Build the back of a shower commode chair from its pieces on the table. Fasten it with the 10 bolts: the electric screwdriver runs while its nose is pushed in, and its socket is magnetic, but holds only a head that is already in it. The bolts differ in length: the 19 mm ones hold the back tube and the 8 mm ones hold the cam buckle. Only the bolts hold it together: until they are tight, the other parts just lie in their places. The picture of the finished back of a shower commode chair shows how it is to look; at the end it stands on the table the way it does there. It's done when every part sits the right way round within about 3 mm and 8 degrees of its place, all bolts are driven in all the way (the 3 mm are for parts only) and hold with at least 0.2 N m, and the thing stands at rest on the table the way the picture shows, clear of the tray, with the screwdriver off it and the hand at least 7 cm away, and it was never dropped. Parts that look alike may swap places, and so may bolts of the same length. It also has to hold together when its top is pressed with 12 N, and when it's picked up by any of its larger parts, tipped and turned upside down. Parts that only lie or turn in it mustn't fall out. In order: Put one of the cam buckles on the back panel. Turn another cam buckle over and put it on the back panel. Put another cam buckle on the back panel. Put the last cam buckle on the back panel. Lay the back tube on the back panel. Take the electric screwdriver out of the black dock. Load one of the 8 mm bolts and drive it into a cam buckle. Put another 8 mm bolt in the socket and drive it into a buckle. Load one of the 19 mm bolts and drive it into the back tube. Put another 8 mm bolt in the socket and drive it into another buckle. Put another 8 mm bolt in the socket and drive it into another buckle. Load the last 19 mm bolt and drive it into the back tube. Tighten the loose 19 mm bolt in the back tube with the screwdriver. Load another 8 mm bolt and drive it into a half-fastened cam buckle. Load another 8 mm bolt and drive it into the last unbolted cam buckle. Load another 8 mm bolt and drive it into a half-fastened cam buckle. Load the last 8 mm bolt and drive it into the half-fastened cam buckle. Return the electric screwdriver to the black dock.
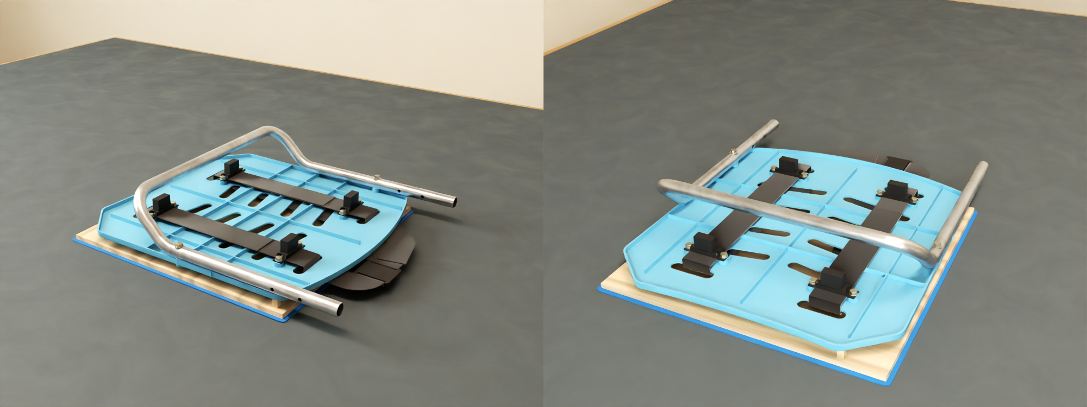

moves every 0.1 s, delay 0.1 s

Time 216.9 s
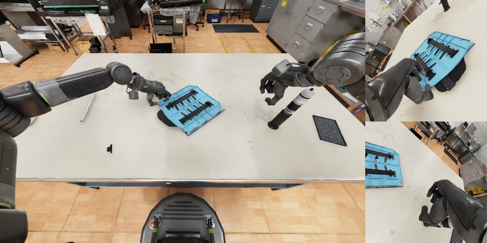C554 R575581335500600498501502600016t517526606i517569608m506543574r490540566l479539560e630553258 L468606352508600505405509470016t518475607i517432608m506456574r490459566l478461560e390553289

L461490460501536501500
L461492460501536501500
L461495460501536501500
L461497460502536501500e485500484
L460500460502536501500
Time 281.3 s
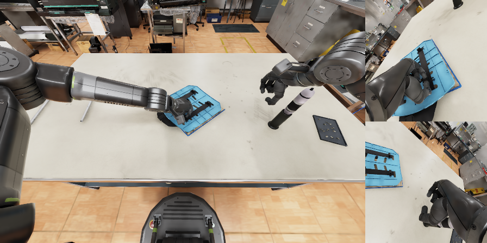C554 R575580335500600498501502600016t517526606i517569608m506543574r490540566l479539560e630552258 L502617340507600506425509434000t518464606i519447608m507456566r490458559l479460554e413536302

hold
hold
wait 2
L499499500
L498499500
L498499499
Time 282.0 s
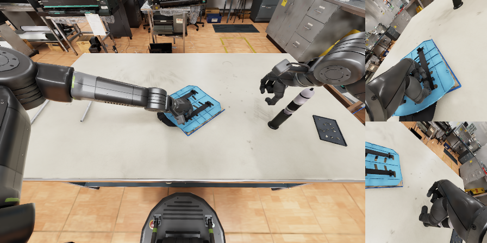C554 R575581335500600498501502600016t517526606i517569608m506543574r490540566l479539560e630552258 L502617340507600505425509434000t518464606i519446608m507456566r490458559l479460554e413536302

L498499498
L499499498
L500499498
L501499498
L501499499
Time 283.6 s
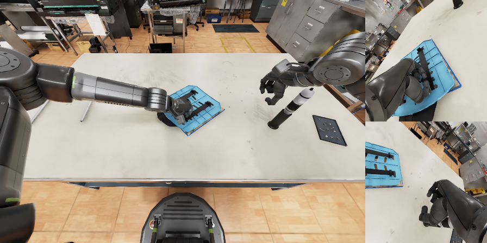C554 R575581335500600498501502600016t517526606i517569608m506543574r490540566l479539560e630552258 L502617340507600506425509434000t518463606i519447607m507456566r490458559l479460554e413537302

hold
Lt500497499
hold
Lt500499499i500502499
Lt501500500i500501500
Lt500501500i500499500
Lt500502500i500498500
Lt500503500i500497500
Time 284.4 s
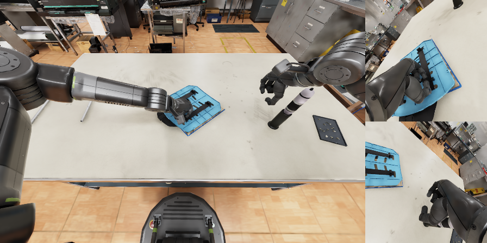C554 R575581335500600498501502600016t517526606i517569608m506543574r490540566l479539560e630552258 L502617340507600505425509434000t518464606i519447607m507456566r490458559l479460554e413537302

Lt500503500i499496500
Lt500508502i498490501m500500503r500500502l500500502
Lt500509502m500501505l500502503
Lt500506501m500501505
Lt500500499m500500504r500500502l500501503
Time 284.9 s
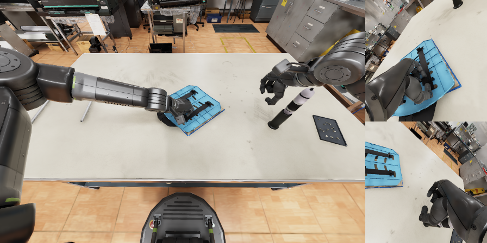C554 R575581335500600498501502600016t517526606i517569608m506543574r490540566l479539560e630552258 L502617340507600505425509434011t517473607i518437608m507456570r490458561l479461556e413537302

L499496500t500497499m500500503
L497491502r500500502
L495485504r500500502l500500501
L494482505l500500501
L495484504r500502502
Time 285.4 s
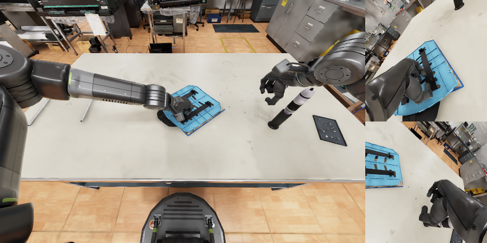C554 R575581335500600498501502600016t517526606i517569608m506543574r490540566l479539560e630552258 L501614341507600505425509434009t518470606i517436608m507457574r490458564l479461559e412535301

hold
hold
hold
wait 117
R496498501500498500500t500501500i500499500 L499497499t500503500i500497499
R488495506500492500500t500503499i500497499m500500499r500500499l500500499 L499491499500498500500
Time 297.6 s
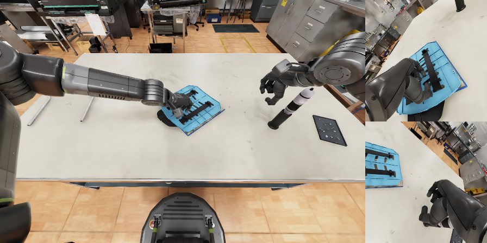C554 R575581335500600498501502600016t517526606i517569608m506543574r490540566l479539560e630552258 L500611342507600505425509434009t517470606i517436608m507457574r490460566l479461559e412532300

R476492513500485500500t501506499i501494498m500500497r500500497l500500497 L495484502500495500500
R463489519500477499500t500500501i500499500m500500501r500500501l500501500 L485475510499491501500
R452488520500471499500t500498501i500502501l500500501 L473471519499488501500t500501500e490479489
R445489515501468500500m500500502r500500502 L465469527499487501500
R442491507501467501500 L461470530499486500500
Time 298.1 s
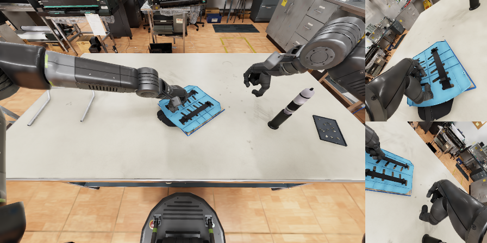C554 R560577342502600497469503595013t517527606i517567608m506543574r490540566l479539559e625552268 L494602347506600505434508425014t518473606i517433607m507457574r490460566l479461559e409527298

R442495497501468501500 L458472532499484500500
R443499491500470500500e476501527 L457475533499483501500e489491490
R443502490500470500500 L456479534499482501500
R443504493500469500500 L456482535499481501500
R443508498500468501500 L455487535498480501500
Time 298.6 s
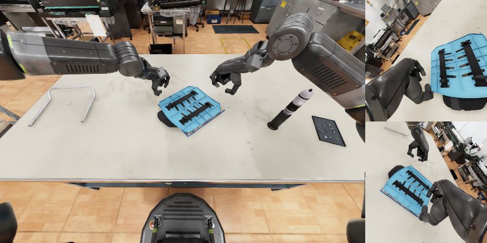C554 R534577341503600499426503567014t517527606i518568608m506543574r490540566l479539559e613554283 L474591363504600505456506410014t518474606i517433607m507457574r490460566l479461559e403522293

R443511503500468501500 L454488537498479501500e502499501
R443514505500468500500 L453492536499479501500
R444517505501468500500 L454496536499479501500
R445521505500469500500 L454501536499479501500
R450522505500471501500 L457503535499481501500e509519512
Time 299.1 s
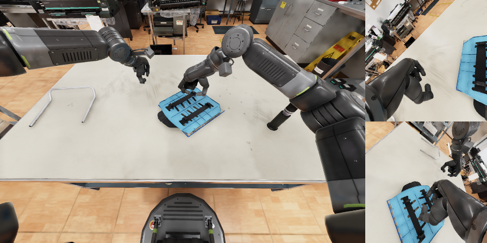C554 R507584344503600500402503521014t517527606i518568608m506543574r490540566l479539559e593558298 L453589381502600502489502401014t518474606i517433607m507457574r490460566l479461559e403523293

R458519504500476501500e454507517 L464504529499484501500
R470515502501482501500 L473504521499488501500e509514510
R484502501e480495503 L487497511501493501500
R495504497501496500500 L496501501e503507504
R501498499
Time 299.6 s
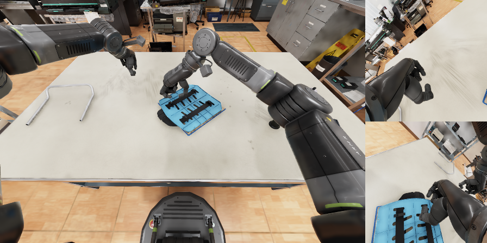C555 R492590344502600500401502490014t517527606i518568608m506543574r490540566l479539559e574561304 L440589390501600500509500400014t518474606i517433607m507457574r490460566l479461559e407527296

hold
hold
hold
hold
B500503500
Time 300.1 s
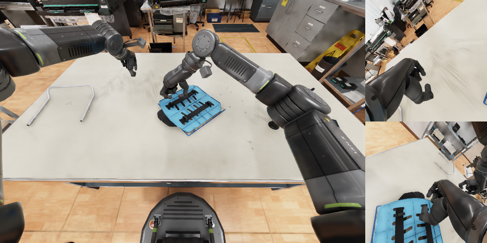C554 R492590344502600501401502490014t517527606i518568608m506543574r490540566l479539559e574561304 L440589391500600501509501400014t518474606i517433607m507457574r490460566l479461559e407528296

B500510500
B500518500
B500526500
B500534500
B499543500
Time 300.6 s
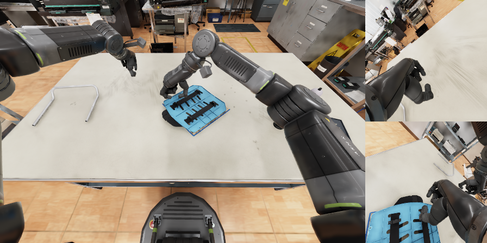C554 R492590345502600501401502490014t517527606i518568608m506543574r490540566l479539559e573561304 L440589391500600501509501400014t518474606i517433607m507457574r490460566l479461559e406528296

B499549500
B499554500
B500559500
B500563501
B499566501
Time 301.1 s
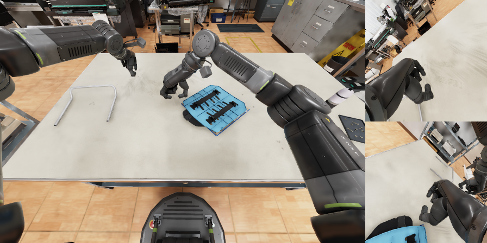C554 R492590345502600501401502490014t517527606i518568608m506543574r490540566l479539559e577561304 L440589391500600501509501400014t518474606i517433607m507457574r490460566l479461559e410528296

B499569500
B499569500
B499568500
B499568501
B500567500
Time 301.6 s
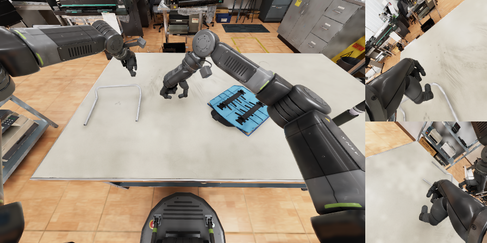C554 R492590344502600501401502490014t517527606i518568608m506543574r490540566l479539559e578561304 L440589391500600501509501400014t518474606i517433607m507457574r490460566l479461559e411528296

B500562500
B499558500
B499554500
B500548500
B500540500
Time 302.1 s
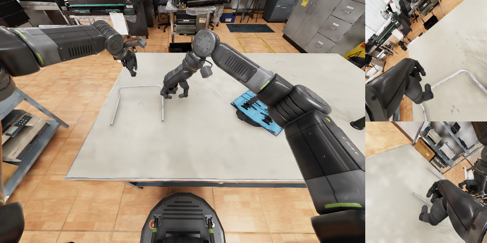C554 R493590344502600501401502490014t517527606i518568608m506543574r490540566l479539559e577561304 L440589391500600501509501400014t518474606i517433607m507457574r490460566l479461559e410528296

B500533501
B499525500
B500517500
B500508500
hold
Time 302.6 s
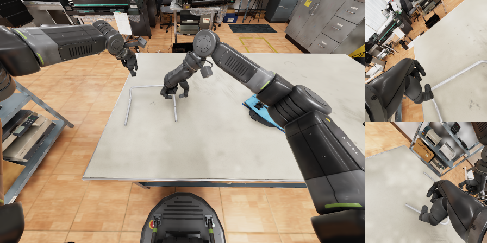C554 R493590345502600501401502490014t517527606i518568608m506543574r490540566l479539559e576561304 L441589391500600501509501400014t518474606i517433607m507457574r490460566l479461559e409528296

hold
hold
hold
hold
hold
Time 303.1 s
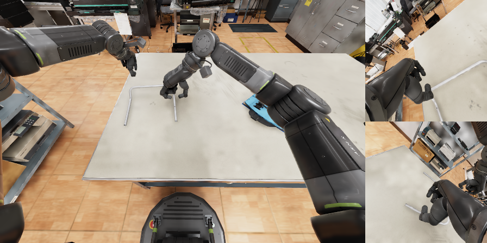C554 R492590344502600501401502490014t517527606i518568608m506543574r490540566l479539559e574561304 L440589391500600501509501400014t518474606i517433607m507457574r490460566l479461559e407528296

hold
hold
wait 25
R500503498 L500502498
R500512498 L500509498
R499524497 L499517497
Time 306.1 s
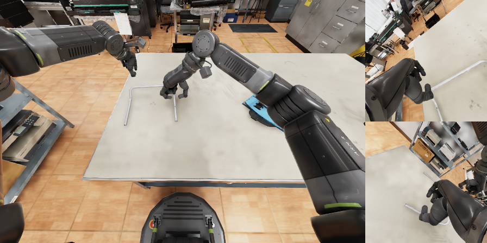C554 R492591344502600501401502490014t517527606i518568608m506543574r490540566l479539559e574561304 L440589391500600501509501400014t518474606i517433607m507457574r490460566l479461559e407528296

R498535497 L499524497
R498542496 L498526496
R498546496 L498526497
R499542496 L499522497
R499533498500501500500e499515496 L500517498e502508503
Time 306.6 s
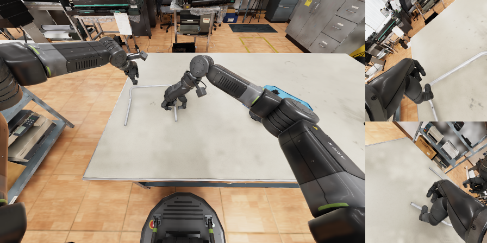C554 R491611343502600501401502490014t517527606i518568608m506543574r490540566l479539559e574572302 L439602390500600501509501400014t518474606i517433607m507457574r490460566l479461559e406534297

R500521499 L500512498
R500513499 L501508499
R501508498 L501505499
L501502499
hold
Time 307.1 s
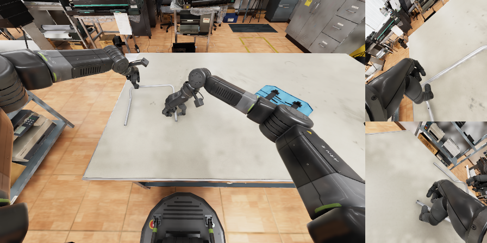C554 R491618343502600501400502491014t517527606i518568608m506543574r490540566l479539559e574575301 L439606390500600501509501400014t518474606i517433607m507457574r490460566l479461559e406535298

hold
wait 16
R501501500 L501501499
R502504500500499500500 L501503499
R502507500 L502506499
R502508500 L502508499
